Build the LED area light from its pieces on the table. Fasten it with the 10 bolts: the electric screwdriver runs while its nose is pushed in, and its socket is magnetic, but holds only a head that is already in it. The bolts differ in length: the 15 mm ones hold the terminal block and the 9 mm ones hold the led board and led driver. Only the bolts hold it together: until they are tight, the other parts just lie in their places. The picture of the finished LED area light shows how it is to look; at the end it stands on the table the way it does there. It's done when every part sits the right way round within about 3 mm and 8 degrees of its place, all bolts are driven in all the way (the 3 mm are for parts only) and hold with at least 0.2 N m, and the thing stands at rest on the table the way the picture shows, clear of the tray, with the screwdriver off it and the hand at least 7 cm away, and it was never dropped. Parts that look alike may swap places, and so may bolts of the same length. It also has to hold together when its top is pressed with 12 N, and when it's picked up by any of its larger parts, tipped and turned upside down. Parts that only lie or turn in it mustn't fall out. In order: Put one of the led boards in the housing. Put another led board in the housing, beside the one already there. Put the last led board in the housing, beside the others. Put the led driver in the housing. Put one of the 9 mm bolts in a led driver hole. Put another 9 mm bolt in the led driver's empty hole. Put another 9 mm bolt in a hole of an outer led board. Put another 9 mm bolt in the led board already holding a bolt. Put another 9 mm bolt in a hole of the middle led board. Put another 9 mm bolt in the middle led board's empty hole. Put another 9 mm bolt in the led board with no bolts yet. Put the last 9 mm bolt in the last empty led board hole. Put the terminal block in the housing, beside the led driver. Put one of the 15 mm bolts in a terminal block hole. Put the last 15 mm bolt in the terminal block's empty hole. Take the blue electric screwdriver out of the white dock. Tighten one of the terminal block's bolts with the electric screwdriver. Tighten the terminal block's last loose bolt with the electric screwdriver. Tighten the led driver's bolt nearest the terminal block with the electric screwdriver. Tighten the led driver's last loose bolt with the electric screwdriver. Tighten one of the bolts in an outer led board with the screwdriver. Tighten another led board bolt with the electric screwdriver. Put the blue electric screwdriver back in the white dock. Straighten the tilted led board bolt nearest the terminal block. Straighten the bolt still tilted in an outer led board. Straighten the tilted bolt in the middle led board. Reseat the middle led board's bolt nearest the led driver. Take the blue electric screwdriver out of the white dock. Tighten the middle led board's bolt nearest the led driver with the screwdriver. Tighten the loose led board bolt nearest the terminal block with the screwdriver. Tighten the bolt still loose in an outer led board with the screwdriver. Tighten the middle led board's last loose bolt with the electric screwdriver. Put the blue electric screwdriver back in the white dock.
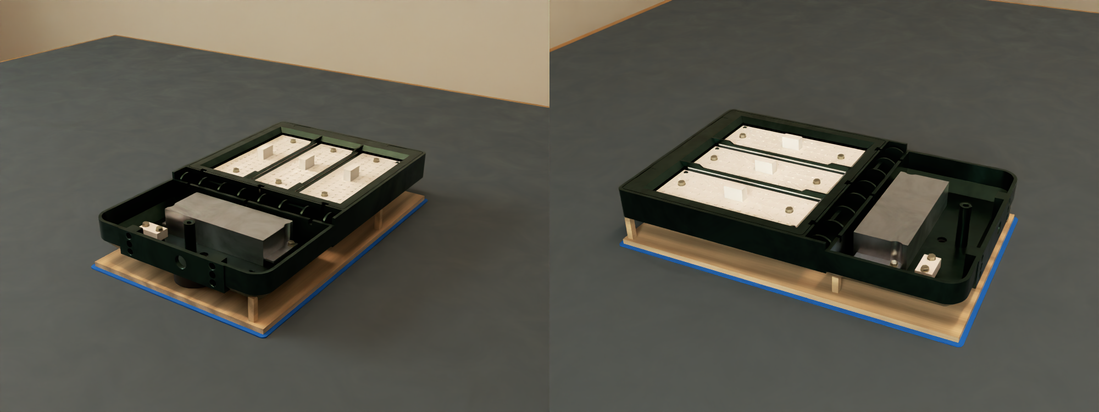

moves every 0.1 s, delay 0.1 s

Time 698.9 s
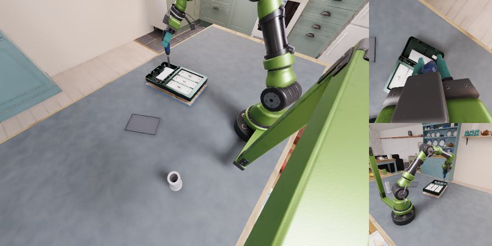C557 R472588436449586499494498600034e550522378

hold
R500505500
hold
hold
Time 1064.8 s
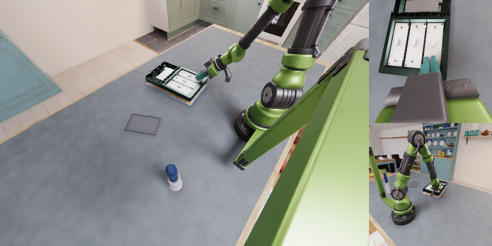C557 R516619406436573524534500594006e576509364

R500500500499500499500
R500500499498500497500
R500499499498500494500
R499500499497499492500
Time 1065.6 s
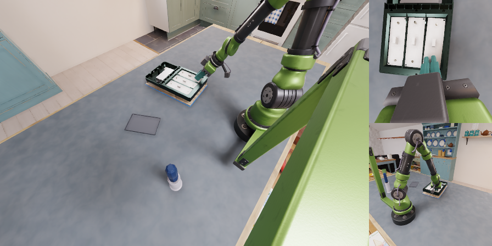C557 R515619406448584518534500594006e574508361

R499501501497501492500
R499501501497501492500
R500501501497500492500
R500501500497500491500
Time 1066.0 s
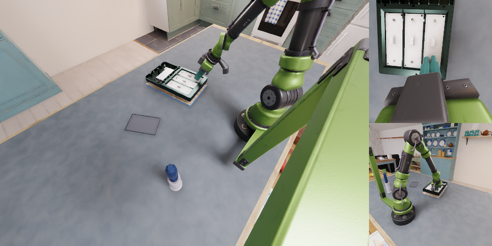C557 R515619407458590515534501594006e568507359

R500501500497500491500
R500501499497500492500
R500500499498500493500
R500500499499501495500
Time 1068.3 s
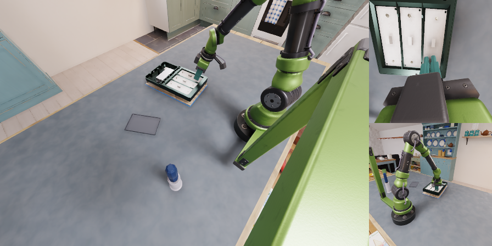C557 R515620407473596510535500594006e561508357

hold
hold
hold
hold
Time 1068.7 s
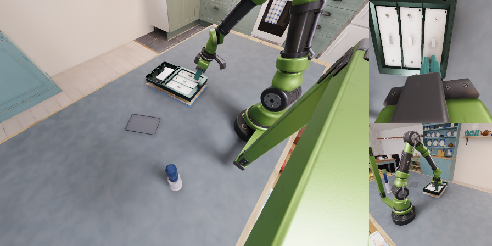C557 R515620406473596510535500594006e561508357

hold
hold
hold
hold
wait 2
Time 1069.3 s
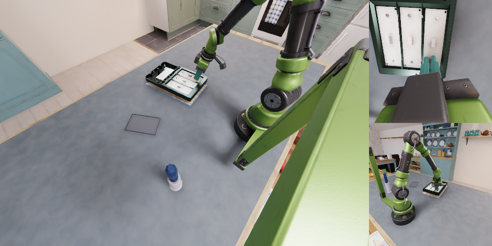C557 R515620406473596510535500594006e561508357

hold
hold
hold
hold
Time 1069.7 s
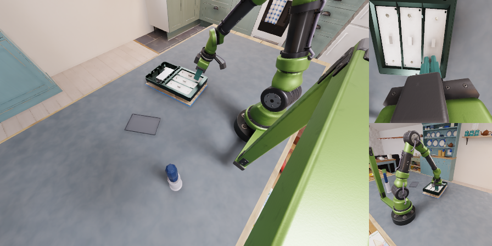C557 R515620406473596510535500594006e561508357

hold
hold
hold
hold
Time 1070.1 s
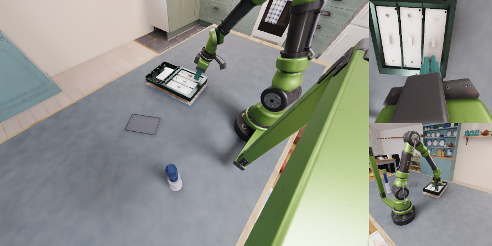C557 R515620406473596510535500594006e561508357

hold
hold
hold
hold
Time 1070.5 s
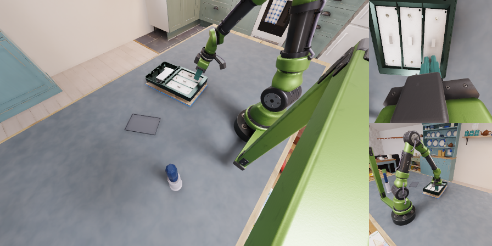C557 R515620406473596510535500594006e561508357

hold
hold
hold
hold
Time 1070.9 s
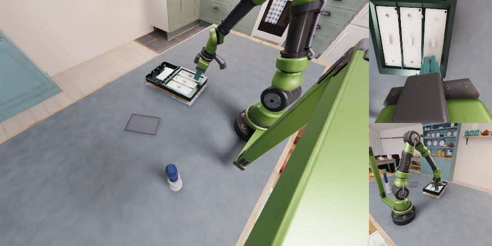C557 R515620406473596510535500594006e561508357

R500500500
R500501500
R499502500
R499502500
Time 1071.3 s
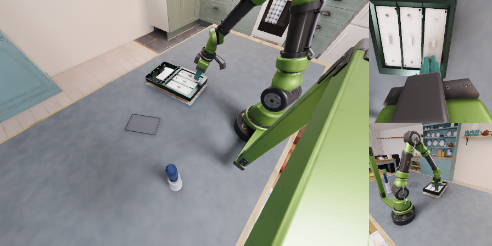C557 R515620407473596510535500594006e561508357

R498502500
R499502499
R500501499
R501502500
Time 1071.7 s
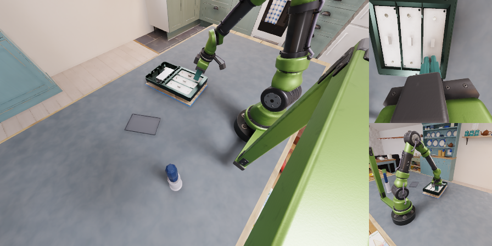C557 R515620407473596511535499594006e561508357

R501502501
R500501501
R499501500
hold
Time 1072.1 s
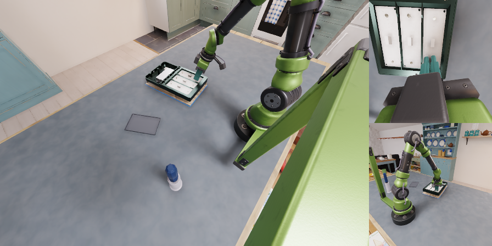C557 R515620407473596510535500594006e561508358

hold
R500501499
R501501499
R500501500
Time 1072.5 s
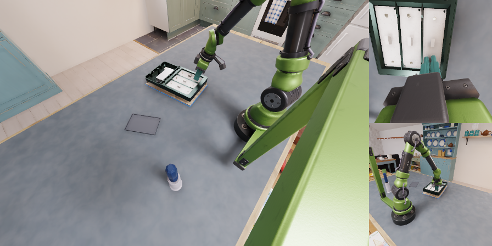C557 R515620407473596510535500594006e561508358

hold
hold
hold
R500501499
hold
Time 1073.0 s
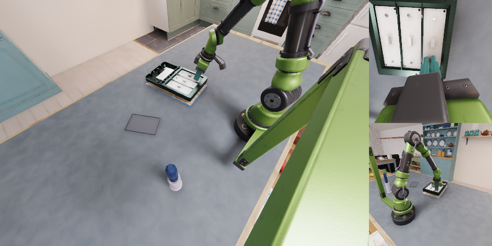C557 R515620407473596510535500594006e561508358

R501502500
R501502501
R500502501
R500502500
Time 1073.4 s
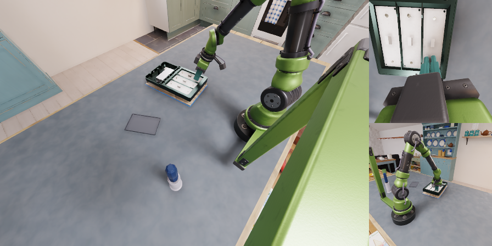C557 R515620407472596510535500594006e561508358

hold
hold
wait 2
R500501500
R501501500
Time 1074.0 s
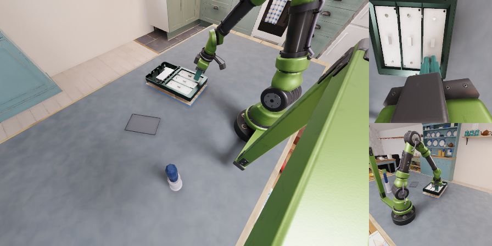C557 R515620407473596510535500594006e561508358

hold
hold
R501502500
hold
hold
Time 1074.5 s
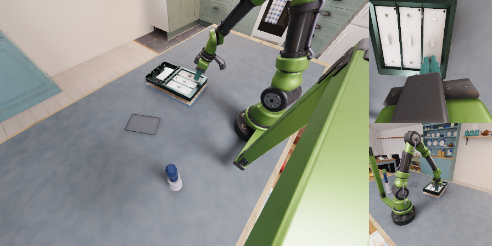C557 R515620407472596510535500594006e561508358

hold
hold
hold
hold
hold
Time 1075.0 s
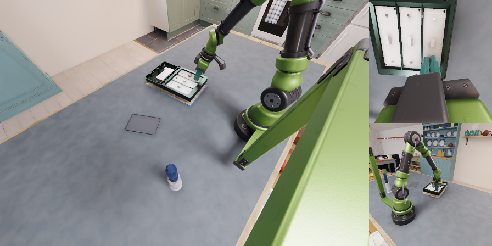C557 R515620407472596510535500594006e561508358

hold
hold
hold
R501501499
R500501499
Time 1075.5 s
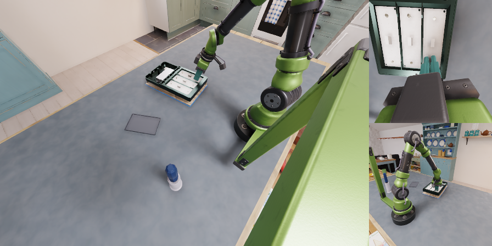C557 R515620407472596510535500594006e561508358

hold
R500500500499500500514
R500500500499500500504
hold
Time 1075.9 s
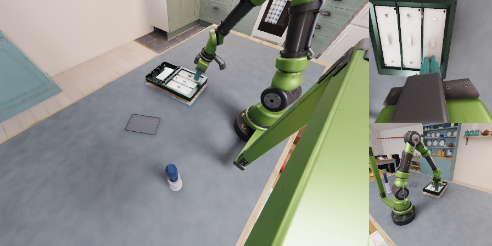C557 R515620407473596510535500594006e561508358

hold
hold
hold
hold
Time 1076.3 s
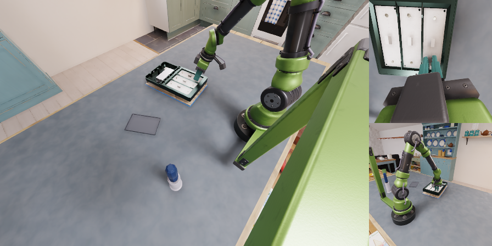C557 R515620407473596510535500594010e561508358

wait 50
R501496500
R500491500
R498486498499502499500
R495484496498505498505
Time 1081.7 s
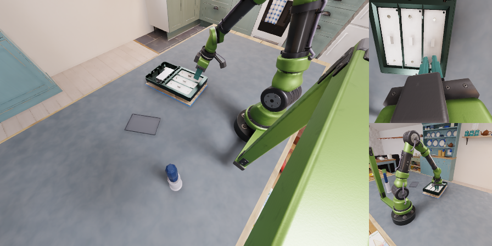C557 R515618407473596510535500594010e562508357

R490488490496513494500
R485493485494520491500
R484498483495522490500
R486501485496519491497
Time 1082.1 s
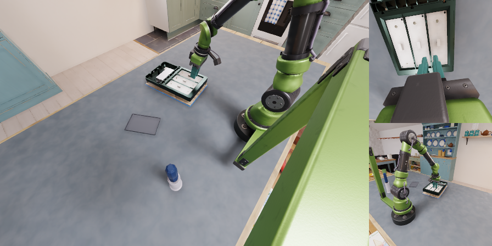C557 R510613402484598508554502584015e559507352

R491506490498513495500
R496511495499506498500
R499509499
R500504500
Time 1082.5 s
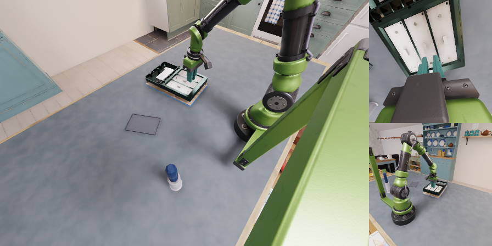C557 R506616398492599507567500574014e553509352

hold
hold
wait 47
R500502498499497499500
R502504496498492497500
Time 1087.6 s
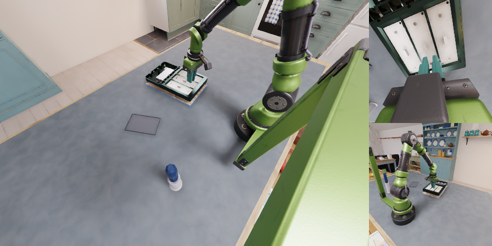C557 R507617398492599507567500574012e553509352

R502506496498490497500
R502506496498492498500
R501506497499495498500
R501506499
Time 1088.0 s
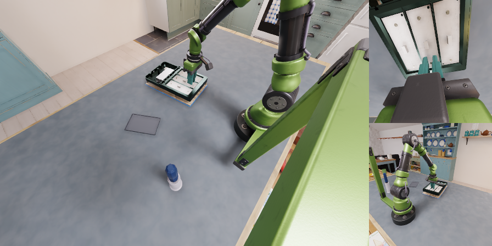C557 R507619397495600503558500582012e552510354

R500505500500500500500
R501503500
R500502500
R500501500
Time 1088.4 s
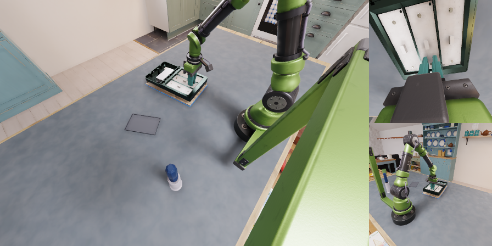C557 R508621396496600503556500583012e550510355

hold
R500500500500500500488
hold
hold
hold
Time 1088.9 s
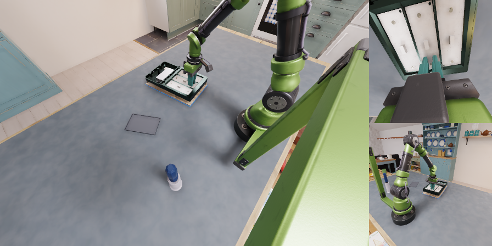C557 R507621396496600503556500583010e550510355

hold
hold
hold
hold
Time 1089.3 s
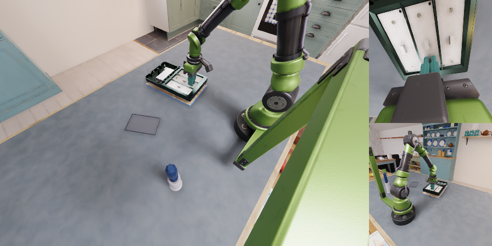C557 R507621396496600503556500583006e550510355

hold
hold
hold
hold
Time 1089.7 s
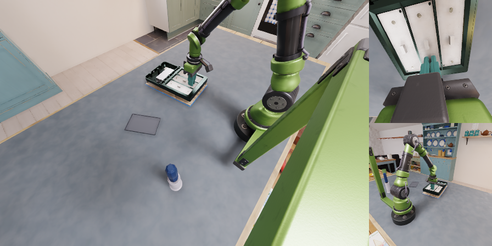C557 R507621396496600503556500583006e550510355

hold
hold
hold
R500499500502500503500
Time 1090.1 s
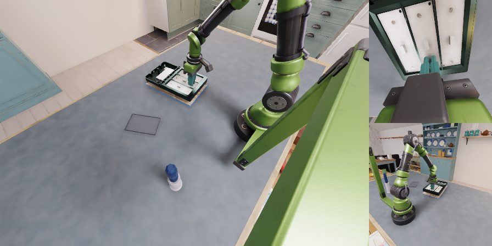C557 R507621396496600503556500583006e550510355

R500499499503500505500
R500499499504500507500
R500499500505500507500
R500499499504500507500
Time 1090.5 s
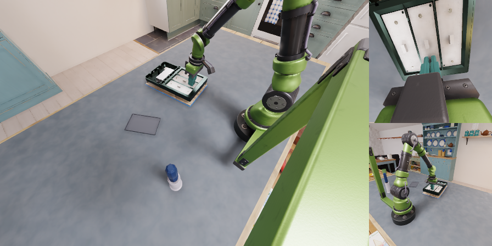C557 R507621396488599508556500583006e553509353

R500499499504500507500
R500499499504500507500
R500499500504500506500
R500499500504500506500
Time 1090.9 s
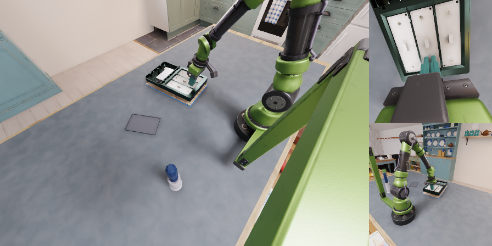C557 R508620396478596515556500583006e557507351

R501499500505500507500
R501499500505500507500
R501499500504500507500
R500499500504500507500
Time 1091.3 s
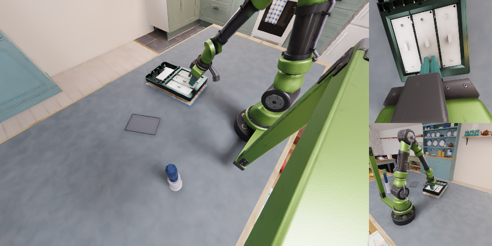C557 R508620396469592521556500583006e561506350

R500499500504500506500
hold
hold
R500500500
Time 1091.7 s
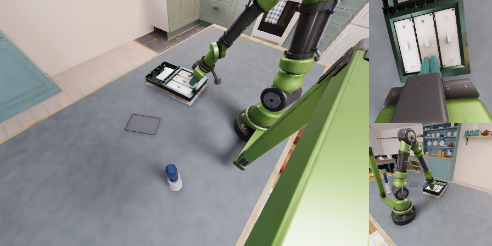C557 R508620396463589525556500583006e564506351

hold
hold
hold
hold
hold
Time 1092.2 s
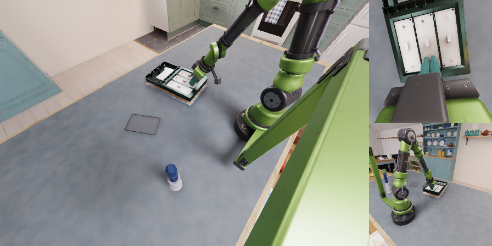C557 R508620396463589525556500583006e564506351

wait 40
R499500500
hold
R500501500
hold
R501501501
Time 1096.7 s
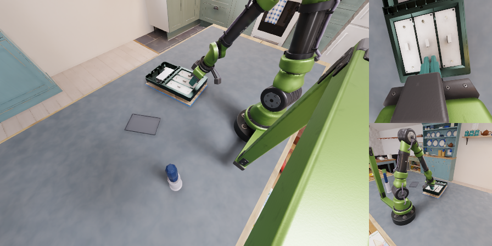C557 R508620396463589525556500583006e564506351

R500501501
hold
R499500500
hold
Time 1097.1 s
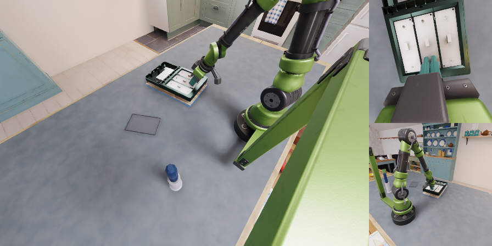C557 R508620396463589525556501583006e564506352

R499501499
R500501499
hold
R500501500
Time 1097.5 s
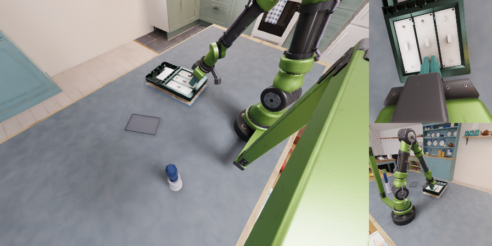C557 R508620396463589525556500583006e564506351

R499500500
hold
R499500499
hold
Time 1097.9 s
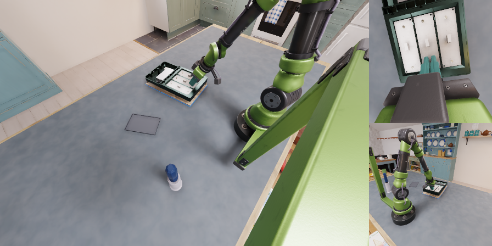C557 R508620396463589525556500583006e564506351

R500500500
hold
hold
R499500500
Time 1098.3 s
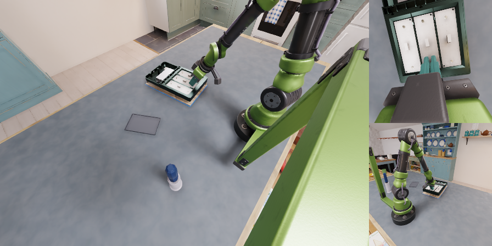C557 R508620396463589525556500583006e564506352

hold
R500500500
hold
hold
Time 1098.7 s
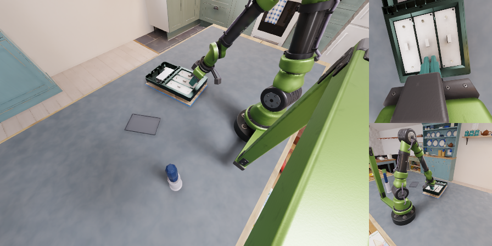C557 R508620396463589525556500583006e564506351

R500501500
hold
hold
R499502500
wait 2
